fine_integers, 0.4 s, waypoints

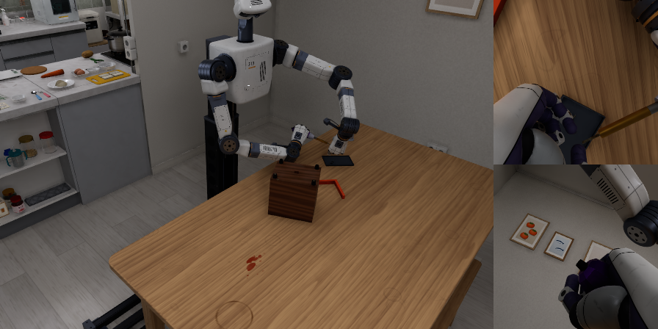R 253 233 122, -38 87 -32, -4 33 94, 0, tips 34 65 102, 20 38 68, 5 36 68, -9 32 64, -21 30 62. L 457 227 111, -52 71 -48, -2 54 84, 5, tips 18 -32 106, 18 -61 107, 6 -43 74, -10 -40 66, -22 -39 60. Base. Camera 1313 -1340 1065, -57 62 -53, 73 69 2
25308,23342,12210,3629,-23078,-16294,0,3444,6546,10170,1991,3764,6824,550,3603,6813,-909,3184,6442,-2138,3006,6238,45742,22742,11133,3813,-23318,-12571,487,1796,-3233,10622,1815,-6129,10744,577,-4311,7365,-973,-4019,6617,-2153,-3932,5956,0,0,0

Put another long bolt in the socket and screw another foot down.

24814,20242,15909,2758,-22559,-15536,0,3276,6996,9869,2091,4664,5624,523,4503,5716,-1075,4359,5262,-2163,3892,4710,46350,21532,11627,4174,-23465,-12089,398,1795,-3272,10653,1814,-6083,10775,577,-4314,7473,-1023,-4020,6641,-2057,-3932,5961,0,4,1
